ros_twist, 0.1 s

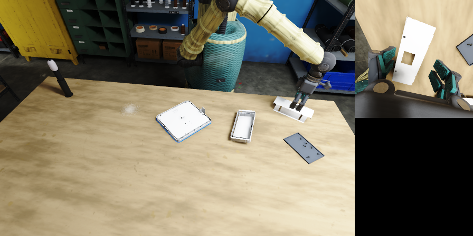R 563 301 82, -1 0 -100, 76 -65 -1, 90. Base. Camera 1247 -363 750, -68 4 -73, 7 100 -1

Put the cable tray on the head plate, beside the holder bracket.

twist: {linear: {x: -0.016, y: 0.003, z: -0.045}, angular: {x: 0.02, y: -0.01, z: -0.05}}
gripper: {position: 0.089}
cmd_vel: {linear: {x: 0.000, y: 0.000}, angular: {z: 0.00}}
